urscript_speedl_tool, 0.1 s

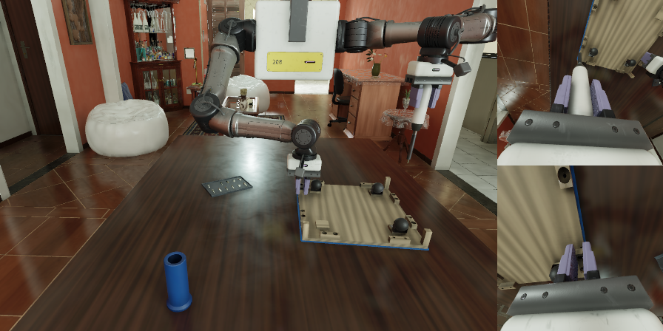R 164 420 821, 0 100 0, -100 0 10, 13. L 469 156 816, 0 100 0, -100 0 1, 30. Base. Camera 466, 0 39 92, 100 -1 0

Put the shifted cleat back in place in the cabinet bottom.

speedl(in_tool([-0.006, 0.003, 0.016, 0.00, 0.00, 0.00]), a=5) # right
rq_move(255) # right
speedl(in_tool([0.000, 0.000, 0.000, 0.00, 0.00, 0.00]), a=5) # left
rq_move(252) # left
set_base([0.000, 0.000, 0.00])
